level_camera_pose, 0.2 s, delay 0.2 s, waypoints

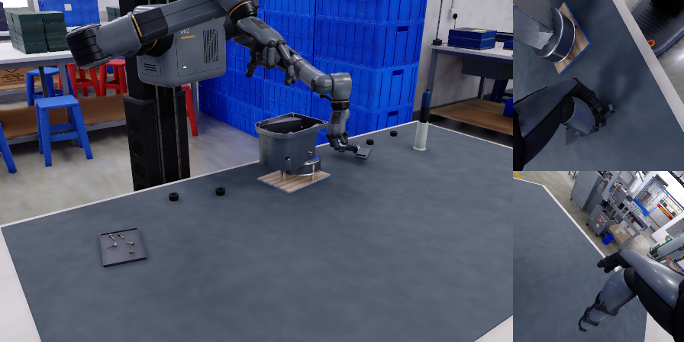R 30 224 1116, 0 100 0, 79 0 -61, 96, tips 17 -13 122, 29 106 123, 6 107 125, -13 41 67. L 306 571 1600, 45 85 29, 50 -50 70, 5, tips 17 -37 123, 25 -58 124, 6 -59 124, -14 -43 56. Base. Camera 613, 0 39 92, 100 0 0
R507556529500600500579500439096t500500500i500500500m500500500r500500500 L577643650545585529550450570005t500500500i500500500m500500500r500500500 B500500500

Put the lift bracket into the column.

L577638650552581527551445566000t507463480i498520490m500518490
